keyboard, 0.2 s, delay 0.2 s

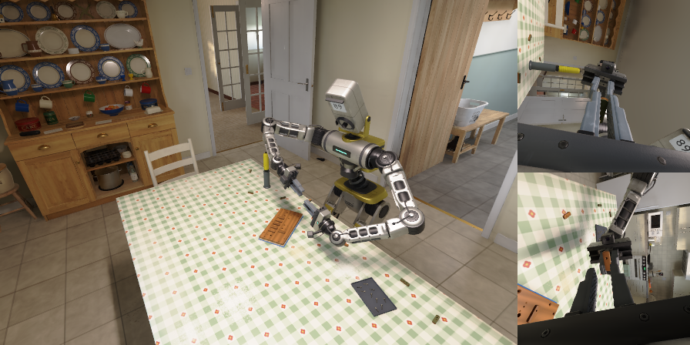R 167 721 1140, 50 38 -78, 26 -92 -28, 19. L 185 743 1069, -51 -31 80, 18 -95 -25, 11. Base. Camera 936, -2 47 88, 100 5 0

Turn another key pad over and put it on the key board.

R> d2 f1 s3 L> x11
